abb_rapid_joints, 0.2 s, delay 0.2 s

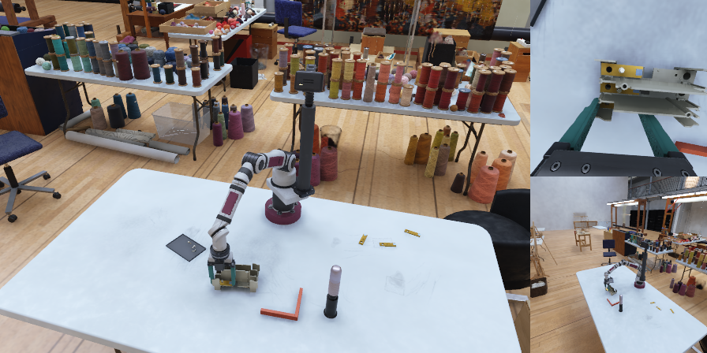R joints -33 58 70 -17 62 -40, 426 278 36, -1 -1 -100, -84 55 0, 67. Camera 774 1251 1174, -40 -73 -55, -88 48 0
MoveAbsJ [-33.1,57.7,69.7,-16.8,62.1,-40.4], vmax, fine, tool0;
g_MoveTo 67.4;

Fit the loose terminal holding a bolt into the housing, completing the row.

MoveAbsJ [-33.1,57.9,69.7,-16.7,61.9,-40.3], vmax, fine, tool0;
g_MoveTo 80.0;
